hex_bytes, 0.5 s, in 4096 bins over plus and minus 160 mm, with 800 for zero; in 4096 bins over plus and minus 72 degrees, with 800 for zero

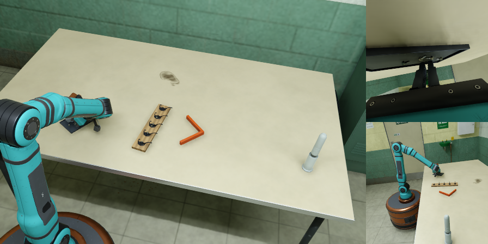R -471 1181 1176, -78 57 25, -30 1 -95, 6. Base. Camera 1199, 4 71 71, 100 -5 0

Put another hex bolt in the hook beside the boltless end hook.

6AE7D86B47D4808826EFC800800800
